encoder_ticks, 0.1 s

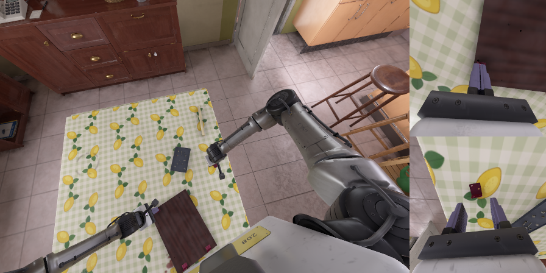R joints 60 32 -122 102 47 -55 -87, 335 -155 51, 1 0 -100, 1 100 0, 48. L joints 53 53 -125 107 30 -24 4, 258 241 37, 3 -37 -93, -100 -8 0, 0. Torso joints 510. Base. Camera 209 -27 873, 32 -17 -93, -48 -88 0
2732,2412,664,3209,2582,1424,1054,48,2653,2647,627,3268,2394,1777,2091,0,510,0,0,2048

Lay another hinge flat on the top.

2732,2412,664,3209,2582,1425,1054,48,2649,2645,628,3263,2394,1780,2091,0,510,0,0,2048
